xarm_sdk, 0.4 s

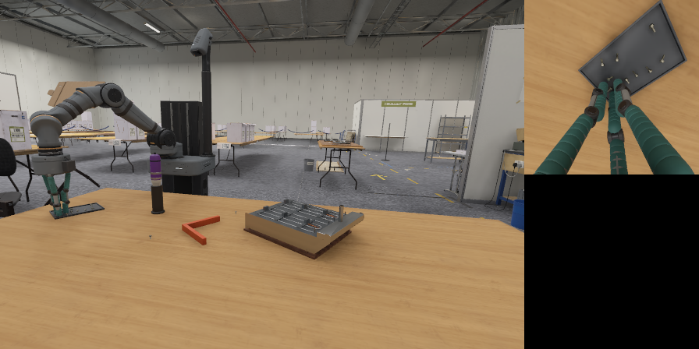R 613 -98 776, -1 2 -100, -90 44 2, 14. Base. Camera 1300 749 1086, -96 -18 -19, -19 98 2
arm.set_servo_cartesian([612.5, -97.6, 776.4, 178.8, 0.4, -116.3])
arm.set_gripper_position(92)
base.move(0.0, 0.0, 0.0)

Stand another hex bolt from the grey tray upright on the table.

arm.set_servo_cartesian([607.3, -97.3, 776.4, 178.9, 0.4, -105.7])
